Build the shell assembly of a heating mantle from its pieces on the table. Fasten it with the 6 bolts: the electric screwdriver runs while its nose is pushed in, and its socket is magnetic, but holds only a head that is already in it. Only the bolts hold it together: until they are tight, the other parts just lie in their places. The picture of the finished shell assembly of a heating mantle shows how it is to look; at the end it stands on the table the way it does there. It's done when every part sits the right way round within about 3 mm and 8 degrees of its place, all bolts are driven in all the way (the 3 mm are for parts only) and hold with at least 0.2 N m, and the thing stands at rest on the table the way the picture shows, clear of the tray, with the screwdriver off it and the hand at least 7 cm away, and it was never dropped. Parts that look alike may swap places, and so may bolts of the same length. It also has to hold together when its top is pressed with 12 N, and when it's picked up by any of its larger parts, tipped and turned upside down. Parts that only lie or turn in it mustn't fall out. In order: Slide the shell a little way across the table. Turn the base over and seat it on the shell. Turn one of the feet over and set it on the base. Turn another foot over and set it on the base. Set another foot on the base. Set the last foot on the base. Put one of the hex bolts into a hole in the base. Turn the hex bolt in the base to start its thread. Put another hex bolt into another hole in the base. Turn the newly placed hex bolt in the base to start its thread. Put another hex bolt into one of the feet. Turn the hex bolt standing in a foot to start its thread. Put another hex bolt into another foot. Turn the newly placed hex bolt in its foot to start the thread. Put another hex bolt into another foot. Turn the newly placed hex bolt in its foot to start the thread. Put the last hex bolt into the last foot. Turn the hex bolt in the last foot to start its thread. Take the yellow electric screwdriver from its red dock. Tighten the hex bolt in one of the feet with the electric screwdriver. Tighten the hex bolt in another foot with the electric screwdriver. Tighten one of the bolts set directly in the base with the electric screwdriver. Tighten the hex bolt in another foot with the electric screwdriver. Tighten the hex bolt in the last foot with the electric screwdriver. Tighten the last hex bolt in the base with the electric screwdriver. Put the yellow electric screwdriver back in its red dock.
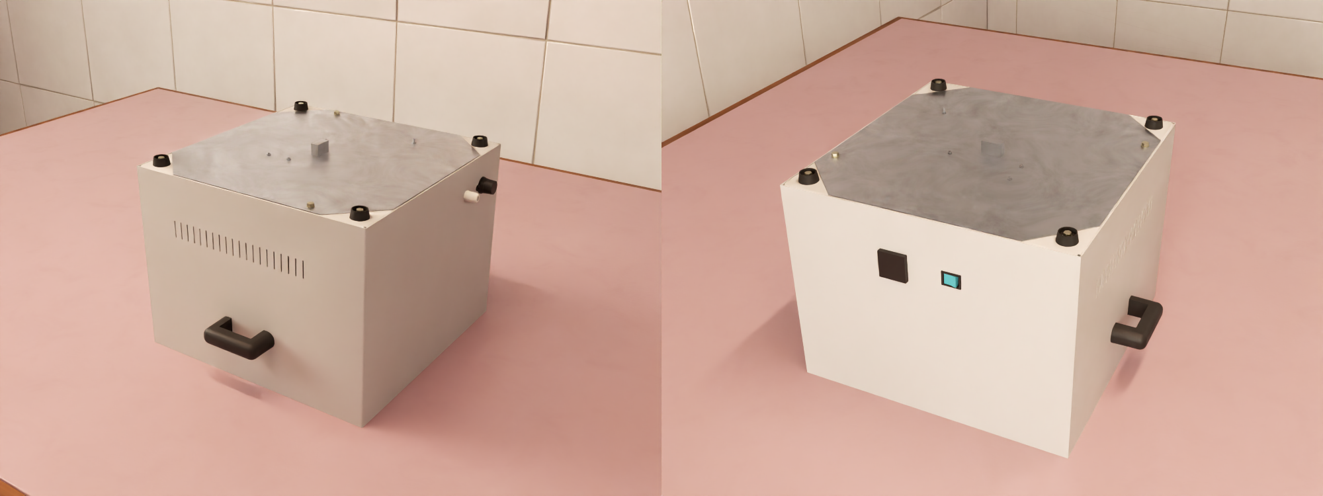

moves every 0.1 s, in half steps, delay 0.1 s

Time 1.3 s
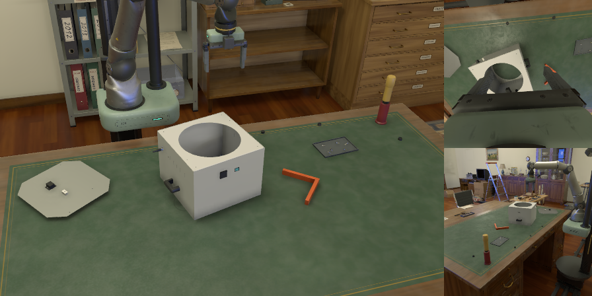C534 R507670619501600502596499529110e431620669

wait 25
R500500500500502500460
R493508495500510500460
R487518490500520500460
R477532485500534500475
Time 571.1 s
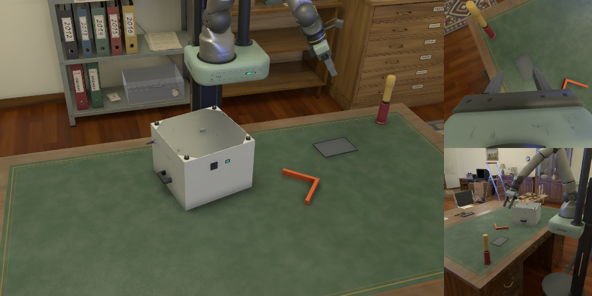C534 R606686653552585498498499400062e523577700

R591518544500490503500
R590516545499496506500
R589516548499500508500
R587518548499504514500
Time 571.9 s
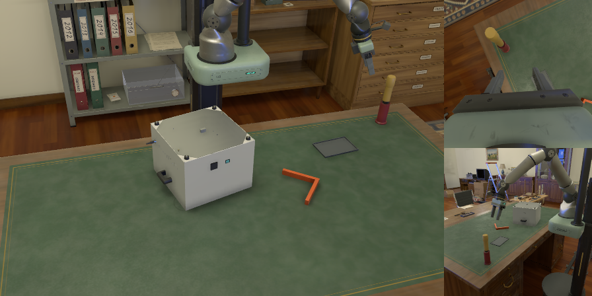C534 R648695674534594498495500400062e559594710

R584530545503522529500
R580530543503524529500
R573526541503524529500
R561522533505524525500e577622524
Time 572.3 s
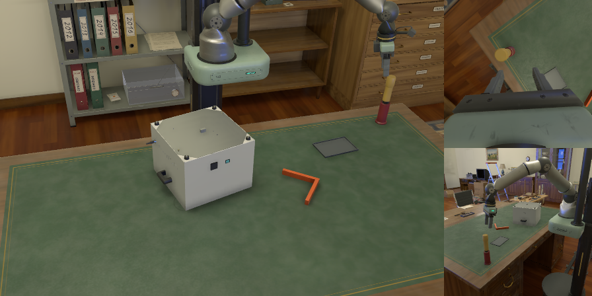C534 R663701683514599497480500402062e575609716

R546516521505518519500e565618534
R531510521505510512500e546598530
R516504513
R505502503
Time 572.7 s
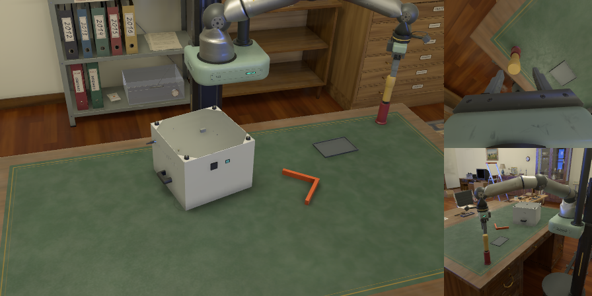C534 R672704688500600499469499405062e589633722

hold
R499498498500500500500
hold
hold
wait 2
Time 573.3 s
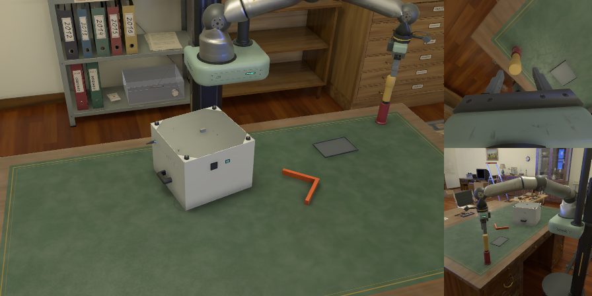C534 R672704688501600499469499405062e589635722

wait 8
R500506503
R501520507
R502536512
R501552510
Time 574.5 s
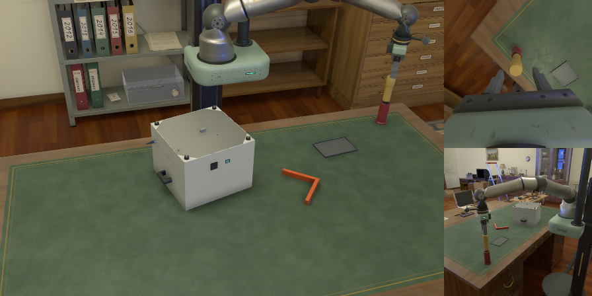C534 R672707689501600499469499405062e589635723

R499560506
R500564503
R500560500
R499546498
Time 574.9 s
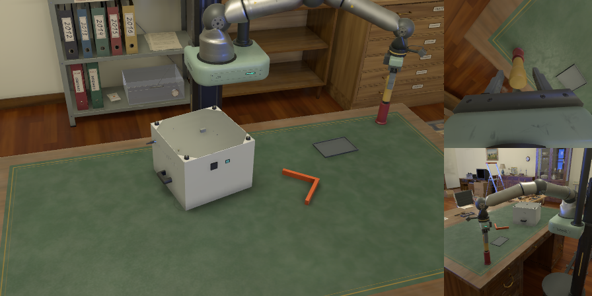C534 R672722690501600499469499405062e591642724

R500530500
R501514502
R500504500500500500460
R500500500500500500460
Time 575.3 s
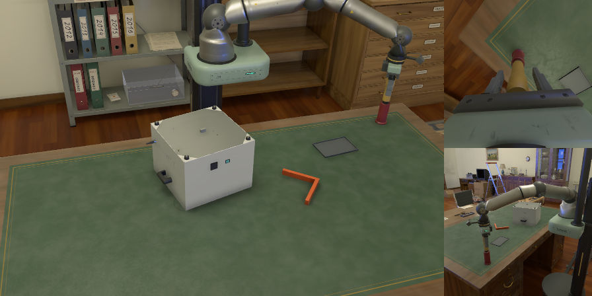C534 R672726690501600499469499405060e592644724

R500500500500500500460
R500500500500500500490
R500500500500500500490
R500500500500500500490
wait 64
R500498500
R500486500500496500500
R500470500500492500500
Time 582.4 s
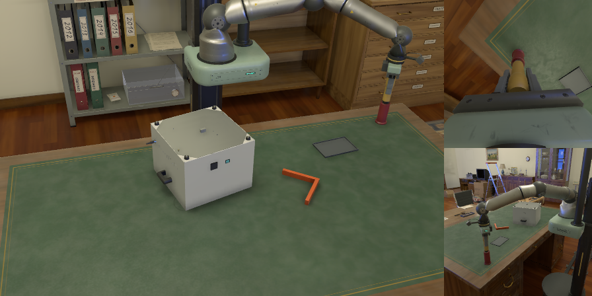C534 R672726690501600499469500405034e592644724

R500448500500490500500
R503430500500488500500
R502412499500484500500
R495404494500482500500
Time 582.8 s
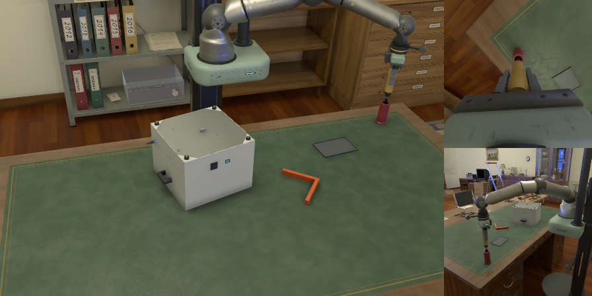C534 R673713690501600499478500403034e590639723

R475418479500486500500
R452442462500492500500
R432464447
R419476437500498500500
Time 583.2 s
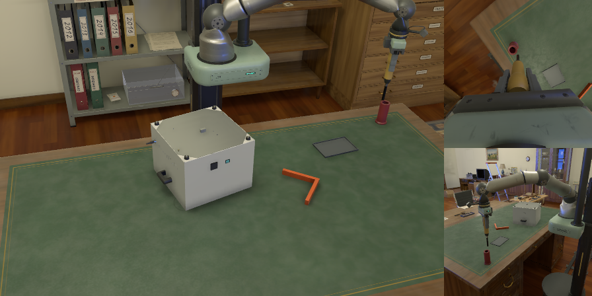C534 R663697682501600499487500401034e584622723

R414482437501496502500
R415484438
R418484438498498501500
R419484437498498501500
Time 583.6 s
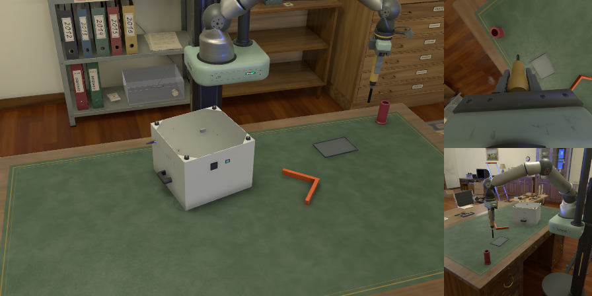C534 R644694669501600500489500401034e575609720

R418484436500496500500
R416484437501496502500
R415484438e471468480
R416484437498496501500
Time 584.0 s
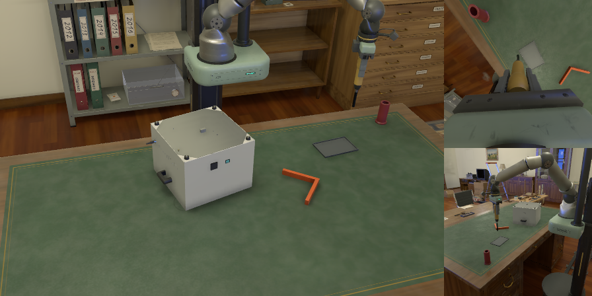C534 R628691656501600500491500400034e569602716

R415486438
R413486439500496500500
R415486438501496502500
R416486437501496502500
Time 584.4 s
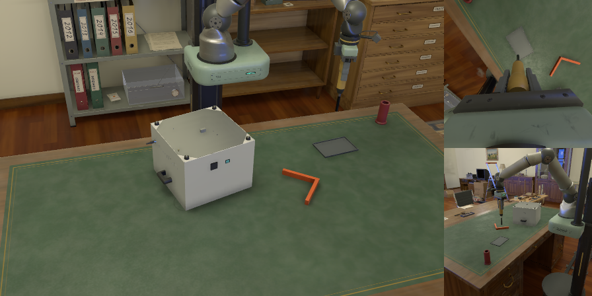C534 R609688643501600500494500400034e561595711

R416486437500496500500
R418482438500496500500
R416484440498496501500
R418486438498496501500
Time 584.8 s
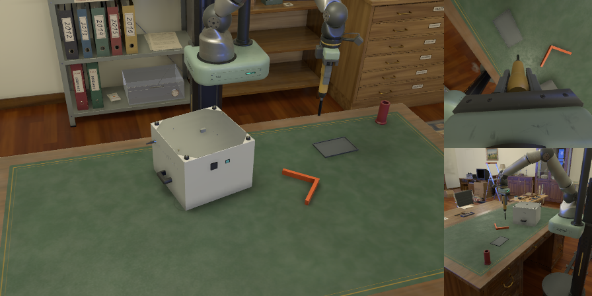C534 R590685629500600500497500400034e554592704

R416486440500496500500
R416484437500494500500
R418482438500494500500e482500466
R420482442500496500500
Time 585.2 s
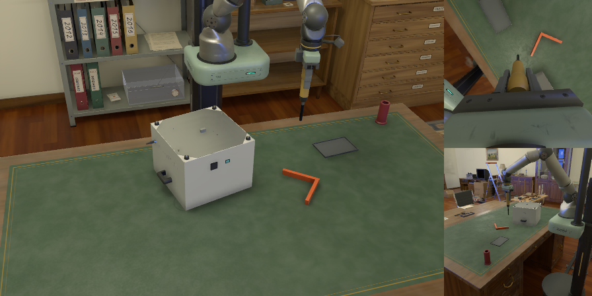C534 R572682615500600500501500400034e548590697

R420482442500496500500
R418480438500494500500
R415482438500494500500
R416484440498494501500
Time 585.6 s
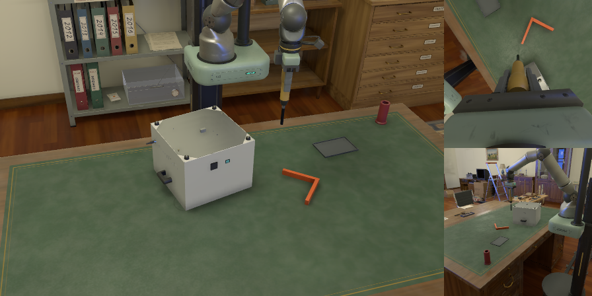C534 R551678600501600500506500400034e542591686

R416482440498496501500
R418480438500496500500
R422482440499494498500
R430484444499494498500
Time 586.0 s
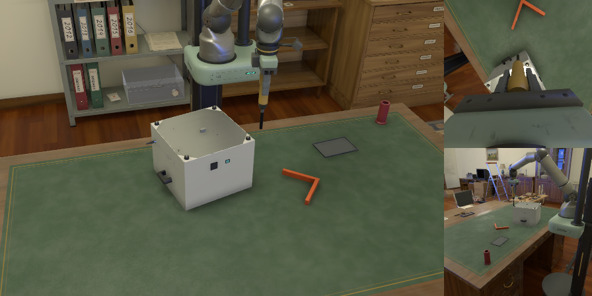C534 R533674587501600499510499401034e535594675

R448486460
R465492474500498500500
R484494487
hold
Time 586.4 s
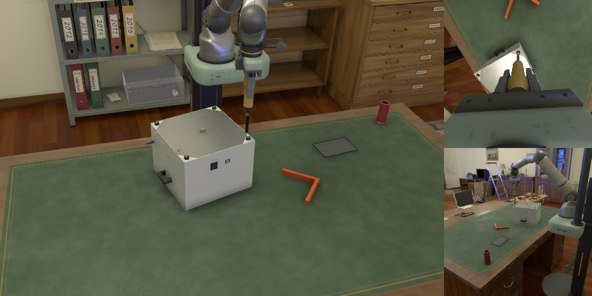C534 R524673580501600499512499401034e532596670

hold
hold
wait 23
R504502502
R510508502
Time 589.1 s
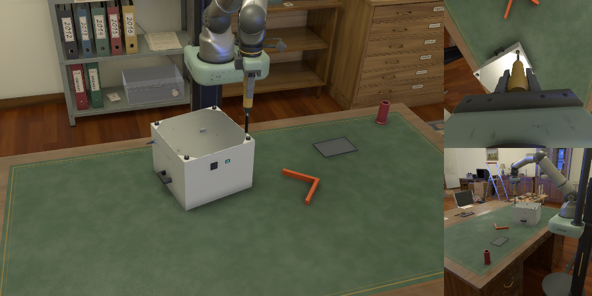C534 R524672580501600499512499401034e532596669

R510512502
R507512502
R504508502
hold
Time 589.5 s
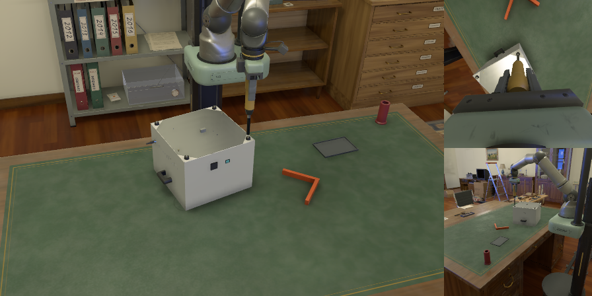C534 R526675581501600499512499401034e533597669

hold
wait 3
R500500500
R500504500
R500508500
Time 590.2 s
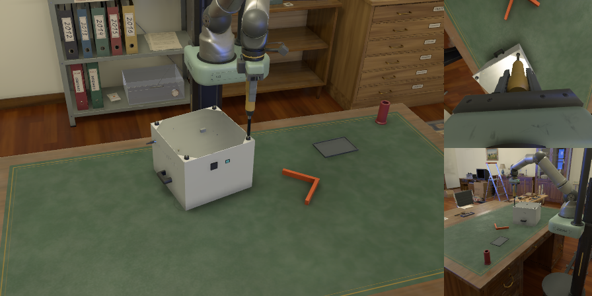C534 R526676581501600499512499401034e533597669

R500508500
R500508500
R500508500
R500508500
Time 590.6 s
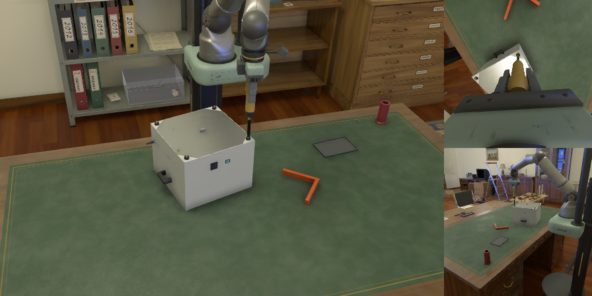C534 R526677581501600499512499401034e533597669

R500508500
R500508500
hold
R500508500
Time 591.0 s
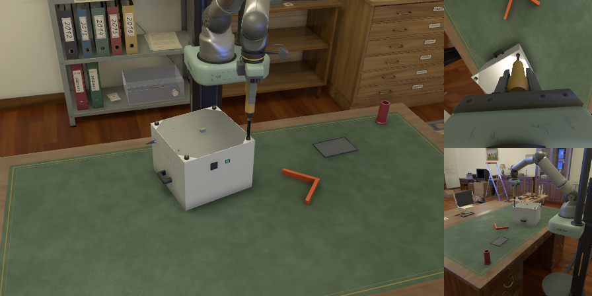C534 R526677581501600499512499401034e533597669

hold
hold
R500508500
hold
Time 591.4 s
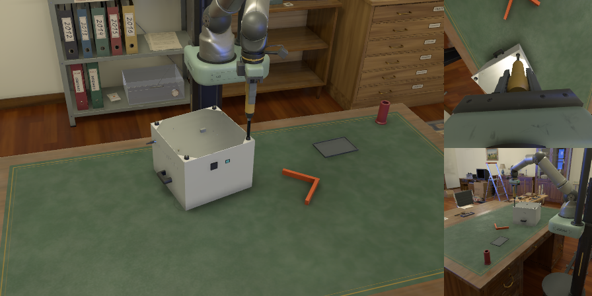C534 R526678581502600499512499401034e533597669

R500510500
hold
hold
R500510500
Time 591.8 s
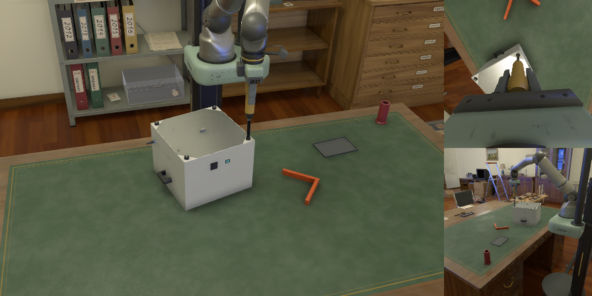C534 R526678581502600499512499401034e533598669

hold
hold
R501510502
hold
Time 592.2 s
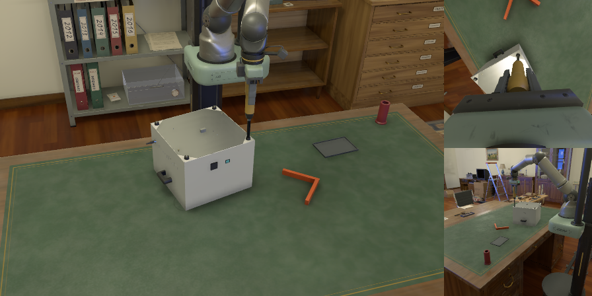C534 R526678581502600499512499401034e533598669

hold
R502510499
hold
R500512500
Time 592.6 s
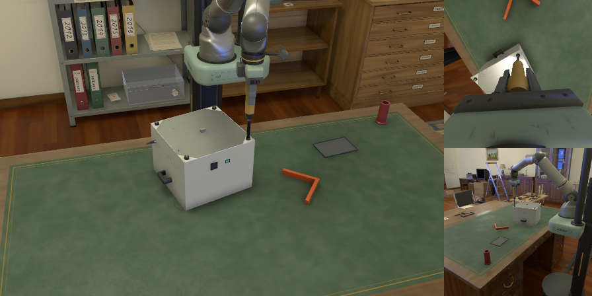C534 R526678581501600499512499401034e533598668

hold
hold
hold
hold
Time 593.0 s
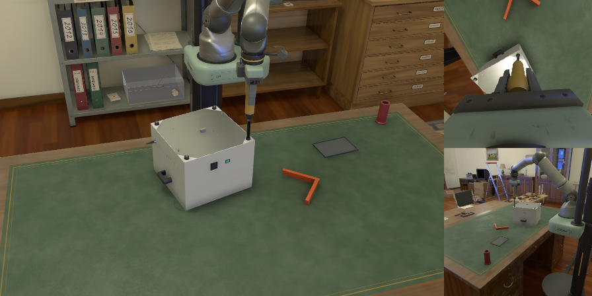C534 R526679581502600499512499401034e533598668

hold
hold
hold
hold
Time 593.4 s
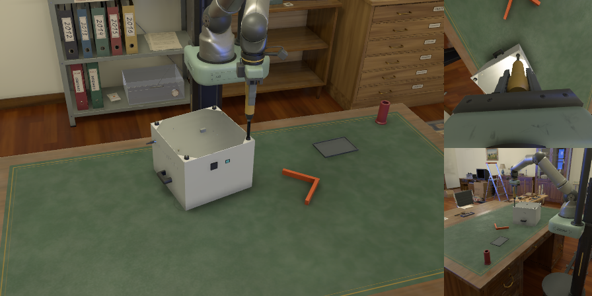C534 R526679581502600499512499401034e533598668

R500512500
hold
hold
hold
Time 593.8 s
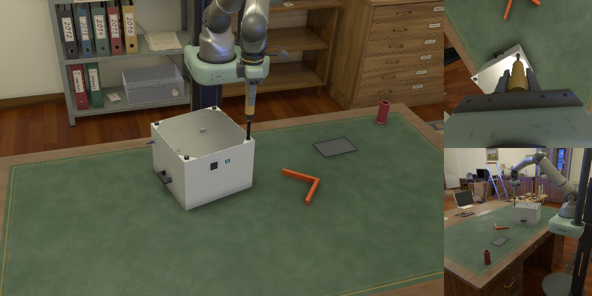C534 R526679581502600499512499401034e533598668

R501512502
hold
R500512500
hold
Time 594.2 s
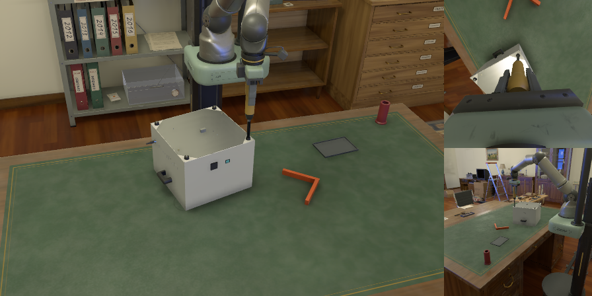C534 R526679581501600499512499401034e533598669

hold
hold
Re447482492
hold
hold
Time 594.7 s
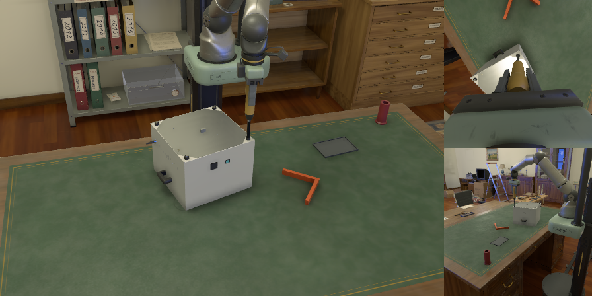C534 R526679581501600499512499401034e526595668

R503512500
hold
hold
hold
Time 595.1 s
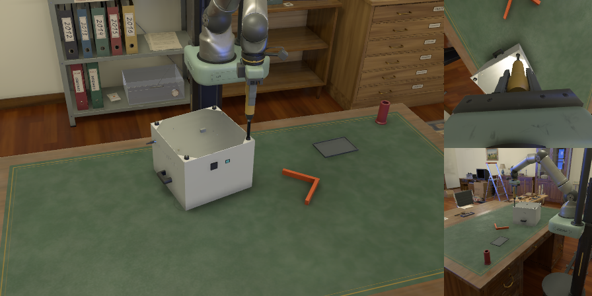C534 R526679581501600499512499401034e527595668

hold
hold
hold
hold
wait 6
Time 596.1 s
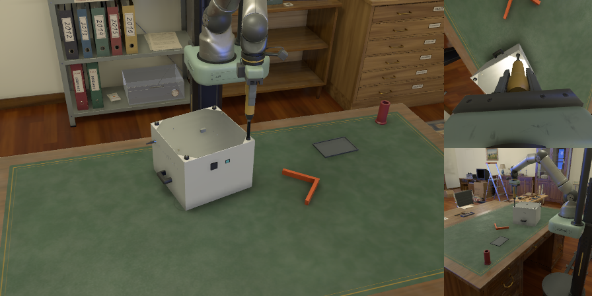C534 R526679581501600499512499401034e526595668

hold
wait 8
R500502500
R502490499
R500476500
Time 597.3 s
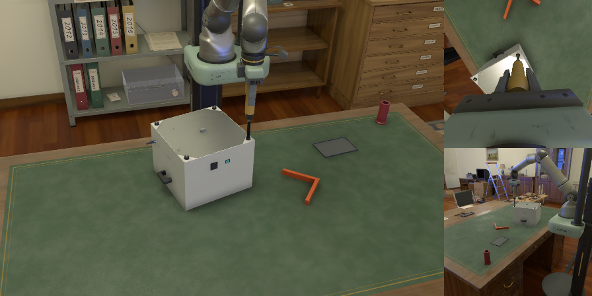C534 R526679581501600499512499401034e526595668

R497464500
R476460486
R449468470
R425480456
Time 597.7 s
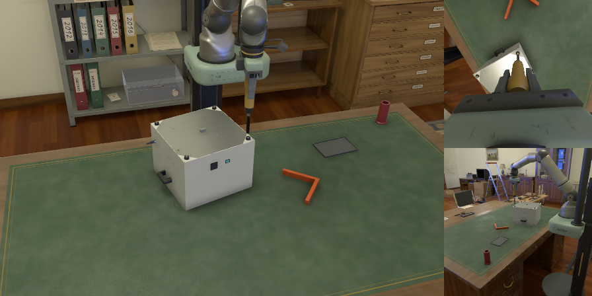C534 R523672578501600499512499401034e523595667

R412488451
R408496446
R410498445
R411502446
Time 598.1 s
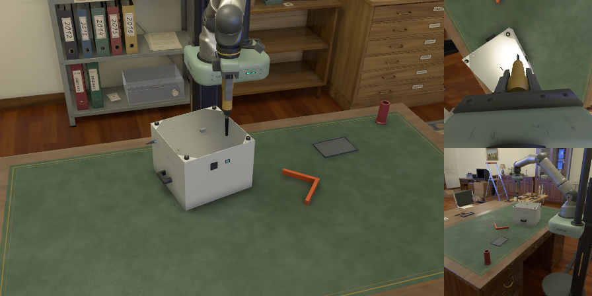C534 R506669569502600500512499401034e517600658

R412504448
R415508451
R423512455
R442514465
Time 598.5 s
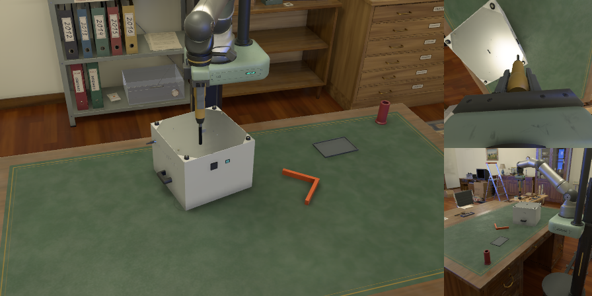C534 R486670557501600500512499401034e504613646

R460510476
R478504489
hold
hold
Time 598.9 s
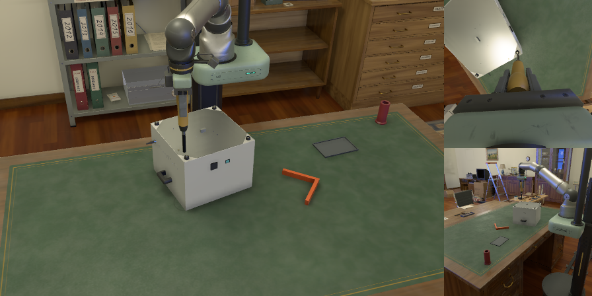C534 R476673552502600499512499401034e496623640

hold
R500498500
hold
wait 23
R504502502
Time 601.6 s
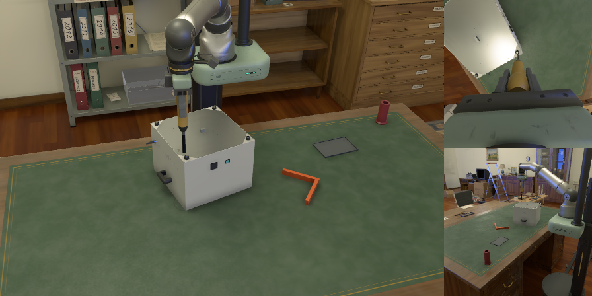C534 R477673552501600499512499401034e496623640

R509506505
R509508505
R505510503
hold
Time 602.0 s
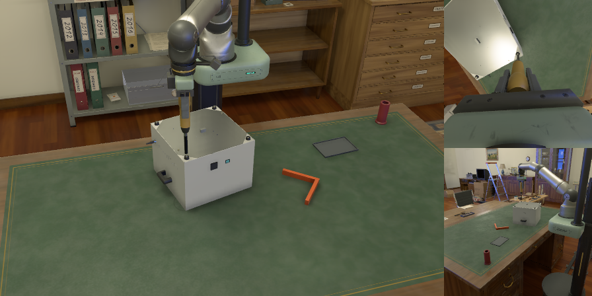C534 R478675552501600499512499401034e498621641

hold
R501498502
hold
hold
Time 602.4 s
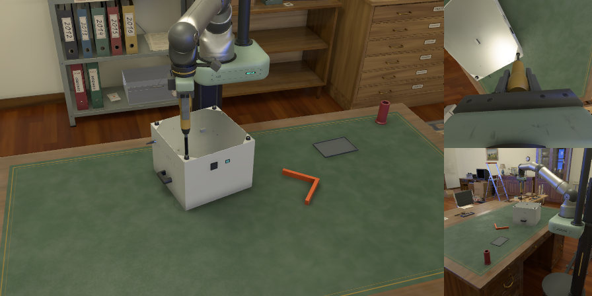C534 R479675553501600499512499401034e498621641

hold
R500498500
R500502500
R500506500
R500508500
R500506500
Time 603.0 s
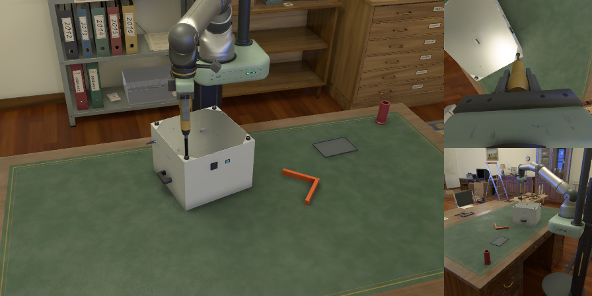C534 R479677552501600499512499401034e498621641

R500506500
R500506500
R500510500
R500512500
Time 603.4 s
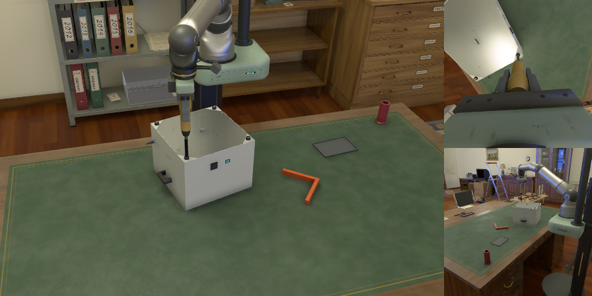C534 R479677553501600499512499401034e499621641

hold
R500510500
R500512500
R500512500
